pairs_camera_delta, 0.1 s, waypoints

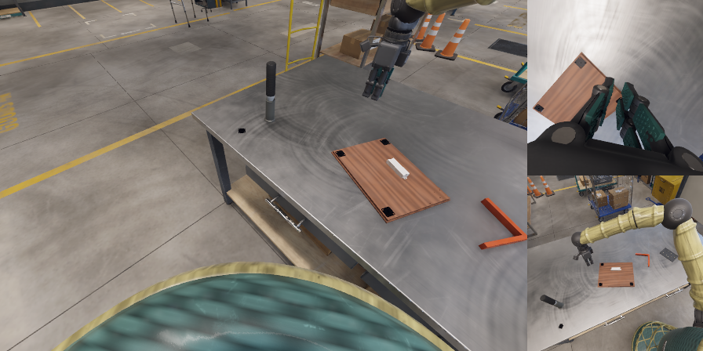R 357 -274 696, 0 64 77, 65 -58 49, 16. Camera 564, 0 -64 -77

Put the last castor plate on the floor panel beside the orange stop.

position x=-100 y=+0 z=+0 rotation rx=-0.1 ry=-18.2 rz=-21.7
